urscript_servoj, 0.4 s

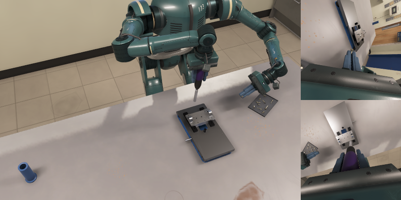R joints 105 29 -83 97 -75 102 -102, 436 -97 316, 0 0 -100, -14 -99 0, 35. L joints 28 55 -37 98 -65 64 -18, 434 173 111, 4 -86 -50, -55 -44 71, 3. Torso joints 368. Base. Camera 1119 -560 1091, -62 23 -75, 35 94 0
servoj([1.8308, 0.5124, -1.4572, 1.6943, -1.3102, 1.7815, -1.7781]) # right
rq_move(175) # right
servoj([0.4835, 0.9617, -0.6500, 1.7187, -1.1430, 1.1209, -0.3057]) # left
rq_move(249) # left
set_torso([0.368])
set_base([0.000, 0.000, 0.0000])

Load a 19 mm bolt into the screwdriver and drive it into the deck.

servoj([1.8300, 0.2096, -1.4507, 1.4902, -1.3300, 1.7632, -1.7842]) # right
rq_move(255) # right
servoj([0.3483, 0.7581, -0.5101, 1.6747, -1.0440, 1.1152, -1.0721]) # left
rq_move(254) # left
